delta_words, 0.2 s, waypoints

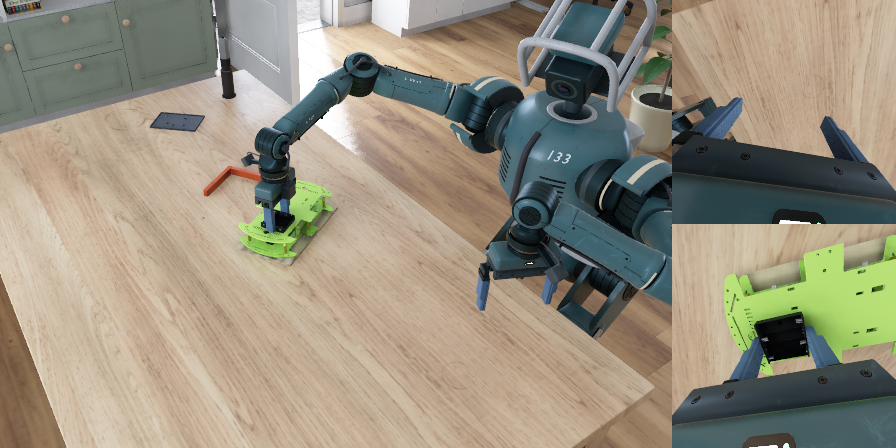R -140 946 1238, 0 100 0, 43 0 90, 58. L 317 824 842, 0 100 0, -99 0 -13, 110. Base. Camera 1017, 0 61 79, 100 0 0

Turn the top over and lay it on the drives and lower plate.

R down 2 tipaway 0 close 10 L right 0 B500500500
